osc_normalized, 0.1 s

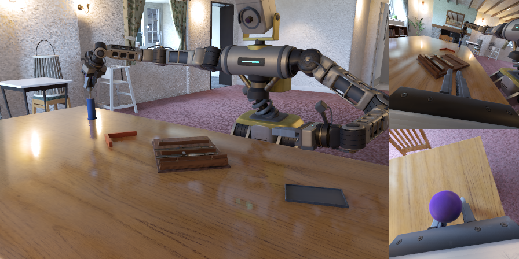R 302 -804 934, 0 -54 -84, -100 0 1, 29. L 401 251 889, 0 -100 -9, -100 0 0, 10. Base. Camera 1312 636 1151, -77 -59 -26, -61 79 0

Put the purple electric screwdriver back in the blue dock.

[0.000, -0.001, -0.053, 0.000, 0.000, 0.000, 1.00, 0.000, 0.000, 0.000, 0.000, 0.000, 0.000, 0.82, 0.000, 0.000, 0.000]
